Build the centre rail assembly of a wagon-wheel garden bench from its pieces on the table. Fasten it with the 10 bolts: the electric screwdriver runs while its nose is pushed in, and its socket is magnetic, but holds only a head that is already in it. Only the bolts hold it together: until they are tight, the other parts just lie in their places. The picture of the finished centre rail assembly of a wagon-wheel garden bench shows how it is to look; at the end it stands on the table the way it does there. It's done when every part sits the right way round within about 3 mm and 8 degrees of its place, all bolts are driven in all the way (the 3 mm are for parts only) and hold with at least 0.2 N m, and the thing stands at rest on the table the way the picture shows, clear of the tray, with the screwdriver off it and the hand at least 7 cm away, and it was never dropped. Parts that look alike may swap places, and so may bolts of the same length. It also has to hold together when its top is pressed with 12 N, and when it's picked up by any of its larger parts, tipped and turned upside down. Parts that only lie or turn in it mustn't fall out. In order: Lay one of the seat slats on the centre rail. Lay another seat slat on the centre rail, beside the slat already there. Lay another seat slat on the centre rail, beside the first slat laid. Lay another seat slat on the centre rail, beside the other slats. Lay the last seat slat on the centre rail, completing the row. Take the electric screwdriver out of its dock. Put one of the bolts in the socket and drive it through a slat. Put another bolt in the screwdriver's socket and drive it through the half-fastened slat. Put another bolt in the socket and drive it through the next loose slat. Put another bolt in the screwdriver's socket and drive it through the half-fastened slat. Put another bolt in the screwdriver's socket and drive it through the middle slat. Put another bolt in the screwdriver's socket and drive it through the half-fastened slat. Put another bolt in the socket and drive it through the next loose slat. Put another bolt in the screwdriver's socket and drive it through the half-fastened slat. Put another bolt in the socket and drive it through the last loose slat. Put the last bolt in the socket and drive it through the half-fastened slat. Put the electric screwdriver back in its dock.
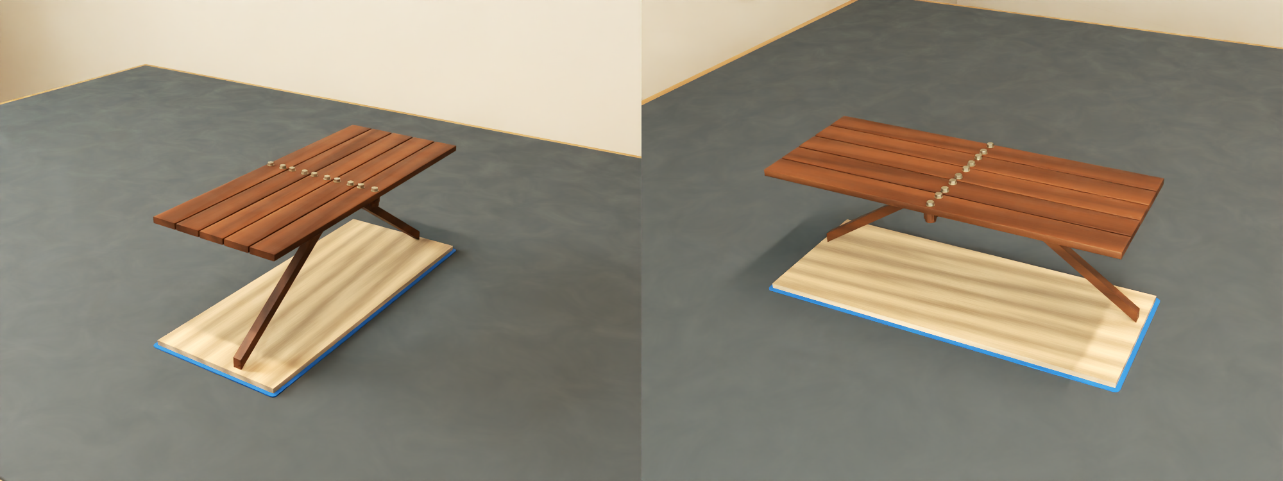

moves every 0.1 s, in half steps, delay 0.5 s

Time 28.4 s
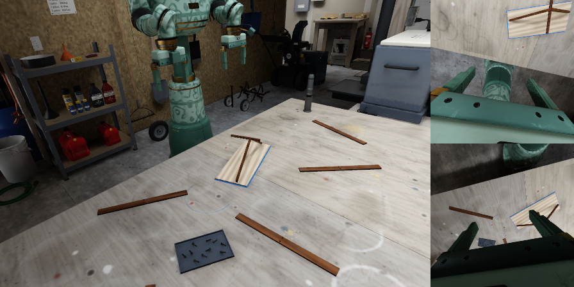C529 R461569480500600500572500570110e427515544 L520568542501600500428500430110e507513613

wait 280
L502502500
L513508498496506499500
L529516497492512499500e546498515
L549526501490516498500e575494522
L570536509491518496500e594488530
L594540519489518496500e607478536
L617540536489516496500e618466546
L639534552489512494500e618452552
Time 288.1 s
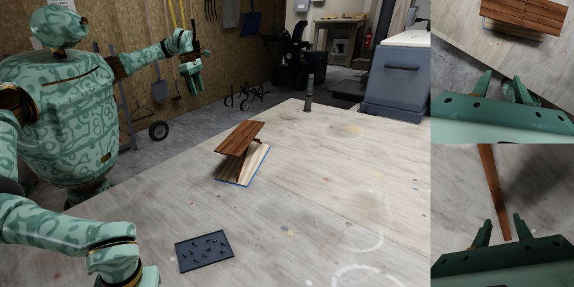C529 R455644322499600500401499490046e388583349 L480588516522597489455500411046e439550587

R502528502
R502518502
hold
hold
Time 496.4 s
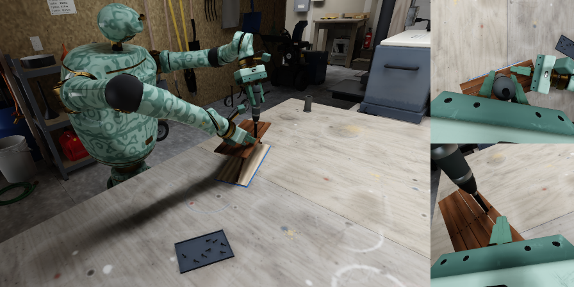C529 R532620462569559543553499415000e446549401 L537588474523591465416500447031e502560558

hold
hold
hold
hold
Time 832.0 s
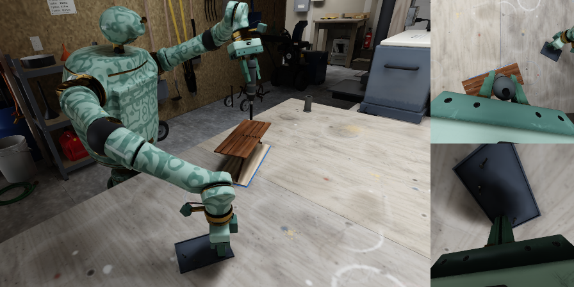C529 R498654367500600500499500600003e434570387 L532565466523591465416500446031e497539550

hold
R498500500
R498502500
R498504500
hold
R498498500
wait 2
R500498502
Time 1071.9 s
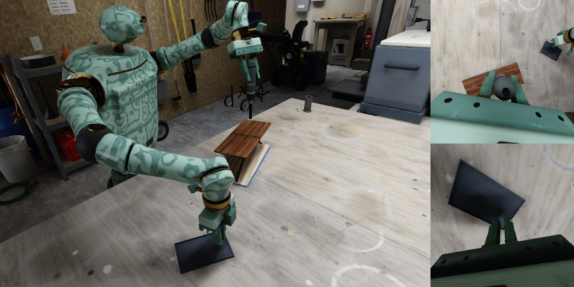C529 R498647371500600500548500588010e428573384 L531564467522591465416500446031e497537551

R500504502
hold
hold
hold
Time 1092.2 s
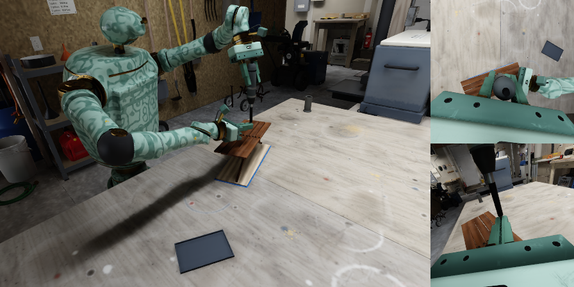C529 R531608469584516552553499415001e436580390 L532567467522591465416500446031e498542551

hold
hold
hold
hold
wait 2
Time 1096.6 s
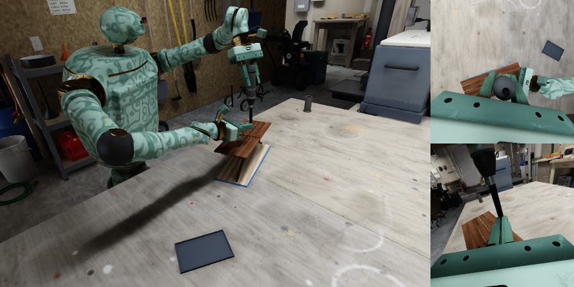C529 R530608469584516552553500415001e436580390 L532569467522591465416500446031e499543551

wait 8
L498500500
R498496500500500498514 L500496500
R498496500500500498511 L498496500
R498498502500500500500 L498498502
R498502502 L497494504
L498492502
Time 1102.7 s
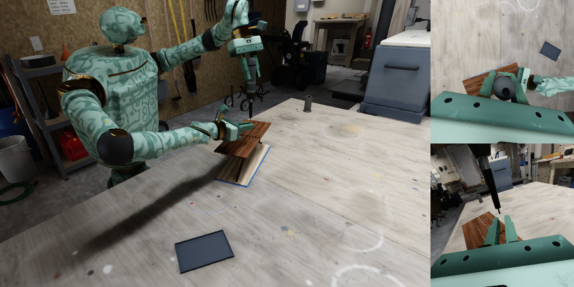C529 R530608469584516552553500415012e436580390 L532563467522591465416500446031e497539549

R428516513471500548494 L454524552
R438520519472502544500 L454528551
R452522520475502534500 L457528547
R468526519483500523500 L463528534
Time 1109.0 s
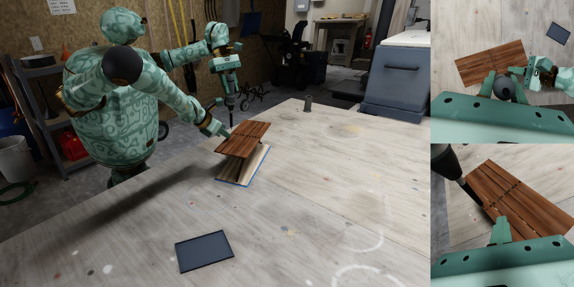C529 R509620473561570538553500415000e445534407 L514580485522591465416500446031e501548573

L498506500
L500502498
L500500498
L497500504
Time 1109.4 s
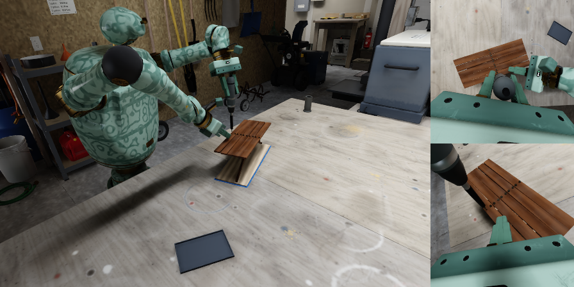C529 R509620473561570538553500415000e445534407 L514583485522591465416500446031e501550574

hold
L496498501
L496500497
L500500498
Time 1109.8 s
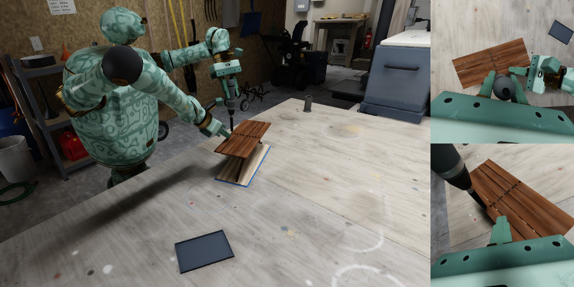C529 R509620473561570538553500415000e445534407 L515584484522591465416500446031e501551574

L502500502
L497500504
hold
L496498497
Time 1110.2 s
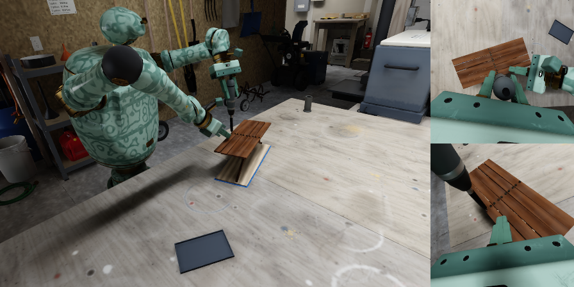C529 R509620473561570538553500415000e445534407 L514585485522591465416500446031e501551574

L501498496
L500498500
L497498504
L497500504
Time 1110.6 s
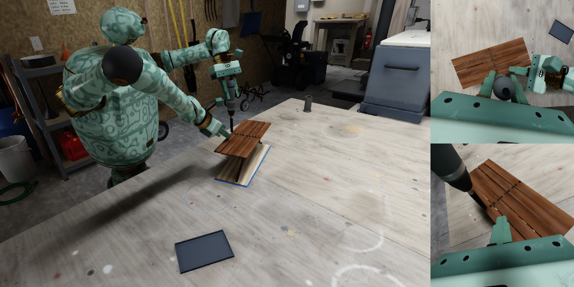C529 R509620473561570538553500415000e445534407 L514585485522591465416500446031e501551574

L498500502
L498500500
hold
hold
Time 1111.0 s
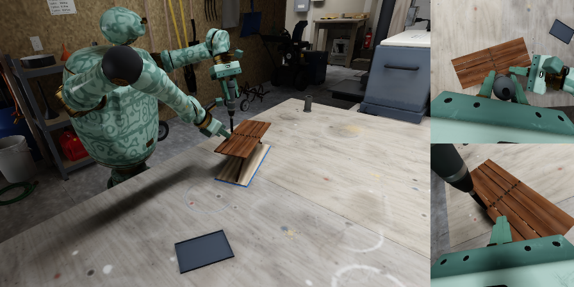C529 R509620473561570538553500415000e445534407 L514586484522591465416500446031e501551574

hold
hold
hold
Le493470507
hold
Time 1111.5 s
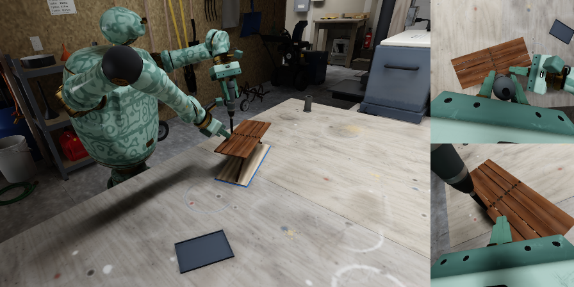C529 R509620473561570538553500415000e445534407 L514586485522591465416500446031e501552574

hold
hold
hold
hold
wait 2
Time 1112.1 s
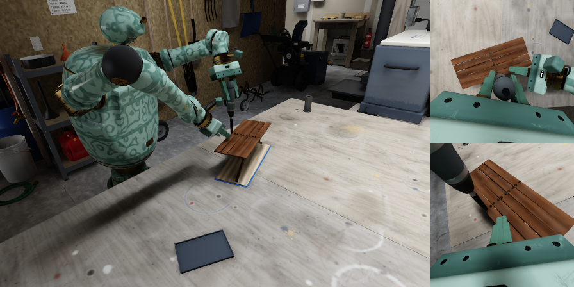C529 R509620473561570538553500415000e445534407 L514586485522591465416500446031e501548575

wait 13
L498500502
L498502502
L498506502
L500506500
R500500500 L500506500
hold
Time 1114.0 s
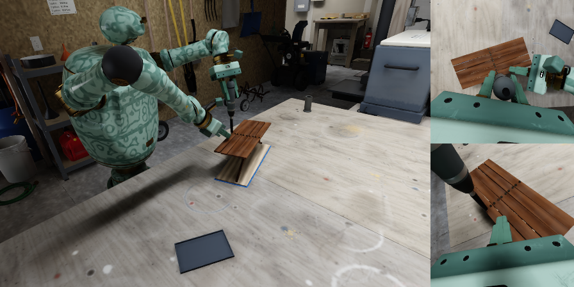C529 R509620473561570538553500415000e445534407 L514586485522591465416500446031e501548575

L500506500
L500506500
hold
L498508500
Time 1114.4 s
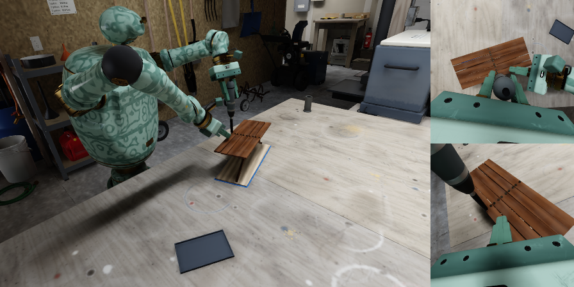C529 R509620473561570538553500415000e445534407 L514586485522591465416500446031e501549575

hold
hold
hold
hold
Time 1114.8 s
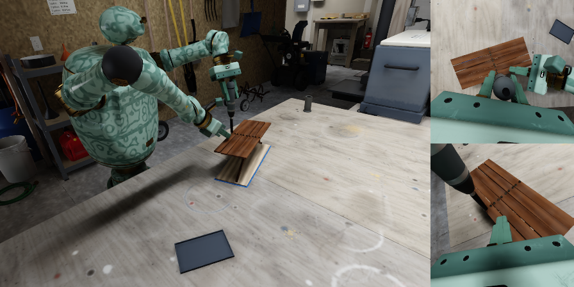C529 R509620473561570538553500415000e445534407 L514587485522591465416500446031e501549575

L500508502
hold
L500506500
L500506500
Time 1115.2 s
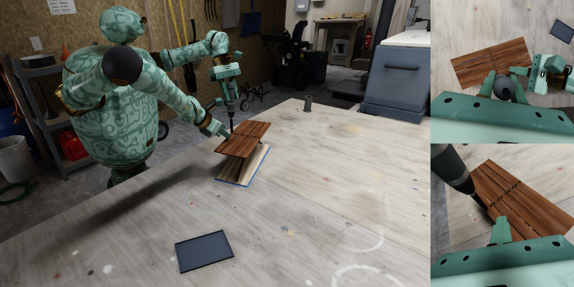C529 R509620473561570538553500415000e445534407 L514587485522591465416500446031e501549575

L500508500
hold
hold
hold
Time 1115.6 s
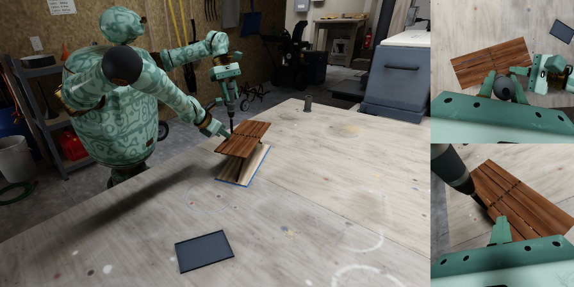C529 R509620473561570538553500415000e445534407 L514587485522591465416500446031e501549575

hold
L498508500
hold
hold
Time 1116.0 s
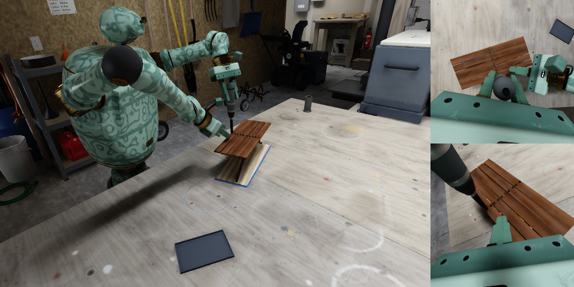C529 R509620473561570538553500415000e445534407 L514587485522591465416500446031e501549575

hold
L500508500
hold
hold
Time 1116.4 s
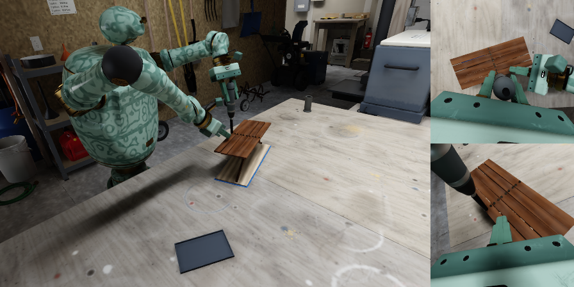C529 R509620473561570538553500415000e445534407 L514588485522591465416500446031e501549575

hold
L500508500
hold
hold
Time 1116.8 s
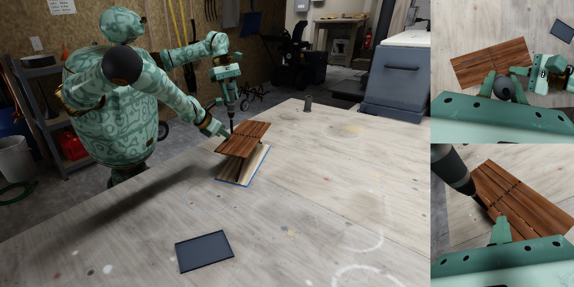C529 R509620473561570538553500415000e445534407 L514588485522591465416500446031e501549575

hold
L500508500
hold
hold
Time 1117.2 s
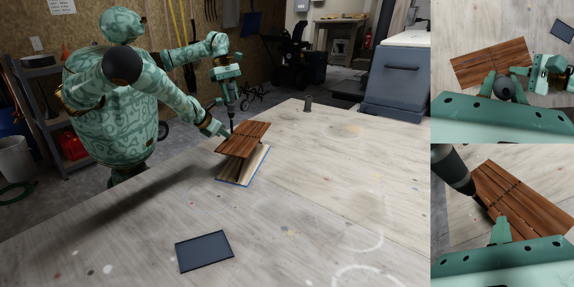C529 R509620473561570538553500415000e445534407 L514588485522591465416500446031e501549575

L500508500
hold
hold
L498508500
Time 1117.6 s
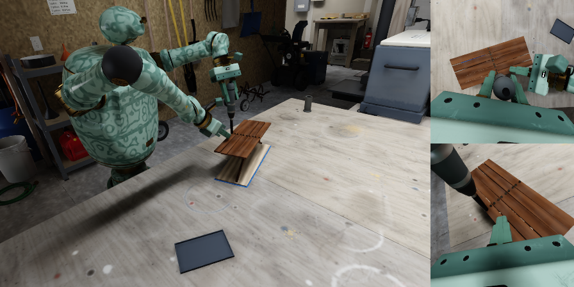C529 R509620473561570538553500415000e445534407 L514588485522591465416500446031e501549575

hold
hold
L500508500
hold
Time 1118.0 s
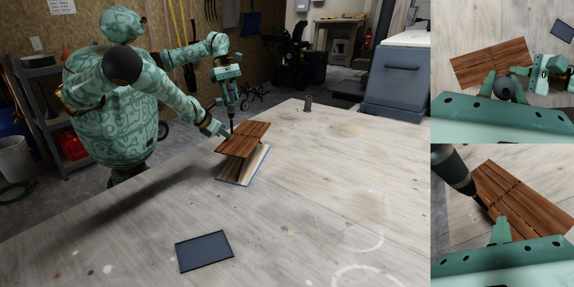C529 R509620473561570538553500415000e445534407 L514588485522591465416500446031e501549575

hold
hold
L500510500
hold
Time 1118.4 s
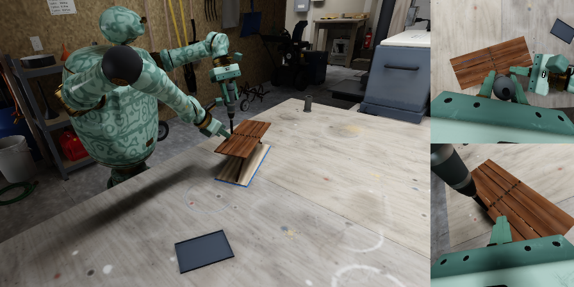C529 R509620473561570538553500415000e445534407 L514588485522591465416500446031e501549575

L500508500
hold
hold
hold
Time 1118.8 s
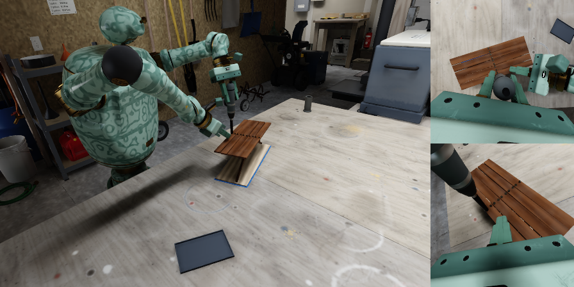C529 R509620473561570538553500415000e445534407 L514588485522591465416500446031e501550575

hold
Le496482501
hold
hold
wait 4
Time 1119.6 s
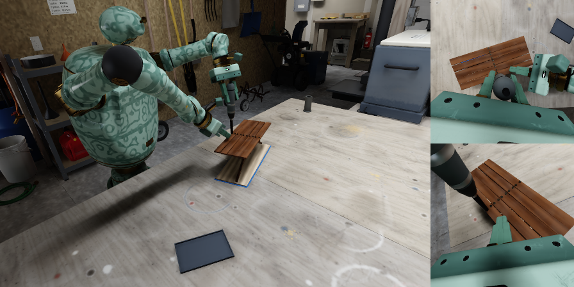C529 R509620474561570538553499415000e445534407 L514588485522591465416500446031e500548575

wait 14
R500502500
R500506500
R500508500
R498510500
R498510500
R500510500
R502508500
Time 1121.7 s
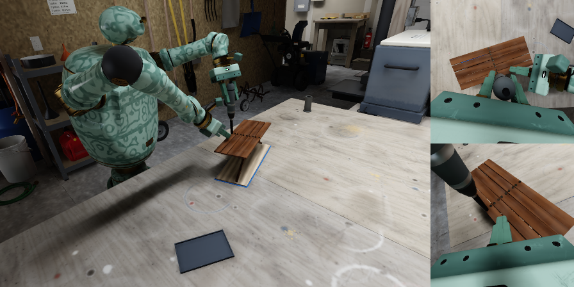C529 R509620473561570538553499415000e445534407 L514588485522591465416500446031e500547575

R500500500 L500498500500500500500
hold
hold
hold
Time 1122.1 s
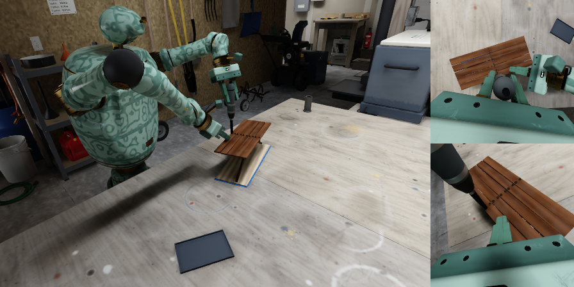C529 R508622473561570538553500415000e446536407 L514588485522591465416500446031e500547576

hold
hold
hold
hold
